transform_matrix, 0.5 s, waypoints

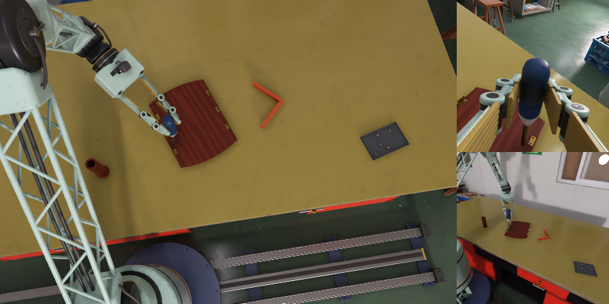R 542 -175 206, -66 -57 -48, -67 74 3, 35. Base. Camera 107 -308 1235, 30 -3 -95, -14 -99 -1
matrix: -0.338 -0.668 -0.662 0.542 -0.344 0.743 -0.574 -0.175 0.876 0.034 -0.481 0.206; gripper: 0.035
base: 0.000 0.000 0.000

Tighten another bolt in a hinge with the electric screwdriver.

matrix: -0.349 -0.656 -0.670 0.533 -0.314 0.755 -0.575 -0.166 0.883 0.010 -0.469 0.205; gripper: 0.026
